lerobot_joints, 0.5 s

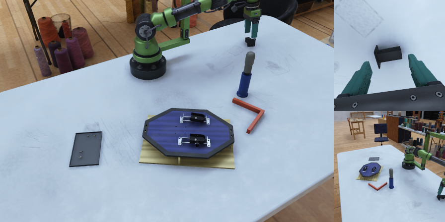R joints -63 69 63 58 -99 100 13, 51 569 60, 19 2 -98, -93 33 -18, 73. Camera 1015 -469 768, -64 36 -68, 49 87 -1
{"j1.pos": -63.4, "j2.pos": 69.1, "j3.pos": 62.6, "j4.pos": 58.3, "j5.pos": -99.2, "j6.pos": 100.1, "j7.pos": 13.0, "grip.pos": 78}

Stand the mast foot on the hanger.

{"j1.pos": -62.3, "j2.pos": 71.7, "j3.pos": 61.9, "j4.pos": 60.5, "j5.pos": -99.6, "j6.pos": 95.4, "j7.pos": 16.3, "grip.pos": 78}
